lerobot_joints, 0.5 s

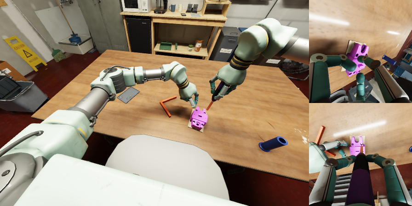R joints 105 41 -95 102 -114 110 -21, 497 -201 210, 1 2 -100, -70 -72 -2, 26, tips 0 -20 146, 19 11 146, -18 11 146. L joints 78 11 -85 81 -105 66 -3, 527 -134 92, 0 -60 -80, 64 -62 46, 10, tips 0 0 147, 16 -9 108, -16 -10 108. Torso joints 294. Base. Camera 102 15 564, 61 14 -78, 22 -98 0
{"right_j1.pos": 104.9, "right_j2.pos": 40.8, "right_j3.pos": -95.2, "right_j4.pos": 101.7, "right_j5.pos": -114.0, "right_j6.pos": 110.4, "right_j7.pos": -20.9, "right_grip.pos": 18, "right_thumb_x.pos": 0.0, "right_thumb_y.pos": -20.0, "right_thumb_z.pos": 145.6, "right_index_x.pos": 19.2, "right_index_y.pos": 11.3, "right_index_z.pos": 146.0, "right_middle_x.pos": -17.6, "right_middle_y.pos": 10.6, "right_middle_z.pos": 145.9, "left_j1.pos": 78.3, "left_j2.pos": 11.4, "left_j3.pos": -85.3, "left_j4.pos": 81.5, "left_j5.pos": -105.0, "left_j6.pos": 65.8, "left_j7.pos": -3.3, "left_grip.pos": 7, "left_thumb_x.pos": 0.0, "left_thumb_y.pos": -0.5, "left_thumb_z.pos": 146.6, "left_index_x.pos": 16.3, "left_index_y.pos": -9.3, "left_index_z.pos": 108.5, "left_middle_x.pos": -16.4, "left_middle_y.pos": -9.7, "left_middle_z.pos": 108.2, "t1.pos": 294.2, "forward.pos": 0.0, "left.pos": 0.0, "turn_left.pos": 0.0}

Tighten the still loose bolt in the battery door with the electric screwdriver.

{"right_j1.pos": 104.1, "right_j2.pos": 41.0, "right_j3.pos": -95.3, "right_j4.pos": 102.0, "right_j5.pos": -114.3, "right_j6.pos": 109.7, "right_j7.pos": -20.5, "right_grip.pos": 8, "right_thumb_x.pos": 2.0, "right_thumb_y.pos": 3.9, "right_thumb_z.pos": 132.7, "right_index_x.pos": -16.9, "right_index_y.pos": -7.8, "right_index_z.pos": 118.0, "right_middle_x.pos": 14.3, "right_middle_y.pos": -3.3, "right_middle_z.pos": 124.0, "left_j1.pos": 78.3, "left_j2.pos": 11.4, "left_j3.pos": -85.3, "left_j4.pos": 81.5, "left_j5.pos": -105.0, "left_j6.pos": 65.9, "left_j7.pos": -3.3, "left_grip.pos": 7, "left_thumb_x.pos": 0.0, "left_thumb_y.pos": 0.3, "left_thumb_z.pos": 146.1, "left_index_x.pos": 16.7, "left_index_y.pos": -9.4, "left_index_z.pos": 109.0, "left_middle_x.pos": -16.5, "left_middle_y.pos": -9.8, "left_middle_z.pos": 108.1, "t1.pos": 294.3, "forward.pos": 0.0, "left.pos": -0.1, "turn_left.pos": 0.0}
